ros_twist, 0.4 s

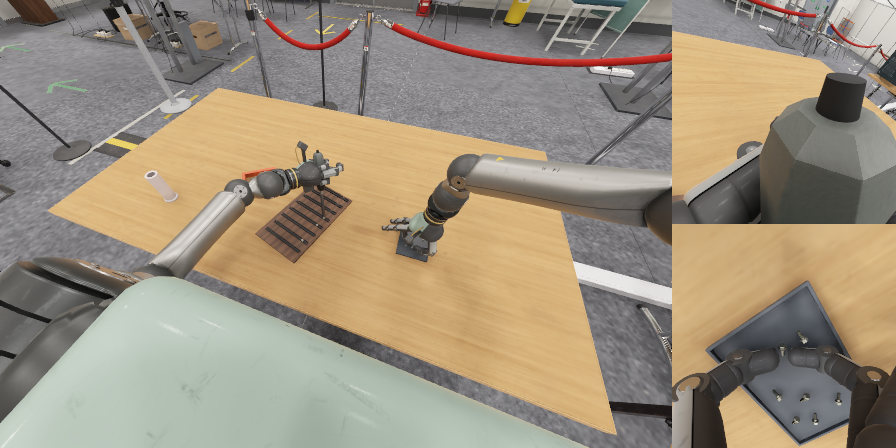R 535 -78 4, -9 10 -99, 46 89 5, 6, tips 0 -13 129, 23 103 129, 0 11 131, -23 102 129. L 656 213 149, 78 -60 -15, -54 -78 32, 0, tips 0 -2 138, 23 33 50, 0 16 77, -23 33 49. Base. Head 20 55. Camera 123 26 635, 54 20 -82, 35 -94 0

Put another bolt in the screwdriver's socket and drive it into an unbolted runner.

right_twist: {linear: {x: 0.000, y: 0.000, z: 0.000}, angular: {x: 0.00, y: 0.00, z: 0.00}}
right_gripper: {position: 0.006}
right_thumb: {thumb_x: 0.000, thumb_y: 0.000, thumb_z: 0.000}
right_index: {index_x: 0.000, index_y: 0.000, index_z: 0.000}
right_middle: {middle_x: 0.000, middle_y: 0.000, middle_z: 0.000}
right_ring: {ring_x: 0.000, ring_y: 0.000, ring_z: 0.000}
left_twist: {linear: {x: -0.011, y: -0.006, z: 0.010}, angular: {x: 0.06, y: -0.08, z: 0.02}}
left_gripper: {position: 0.000}
left_thumb: {thumb_x: 0.000, thumb_y: 0.000, thumb_z: 0.000}
left_index: {index_x: 0.000, index_y: 0.000, index_z: 0.000}
left_middle: {middle_x: 0.000, middle_y: 0.000, middle_z: 0.000}
left_ring: {ring_x: 0.000, ring_y: 0.000, ring_z: 0.000}
cmd_vel: {linear: {x: 0.000, y: 0.000}, angular: {z: 0.000}}
head: {pan: 0.00, tilt: 0.00}
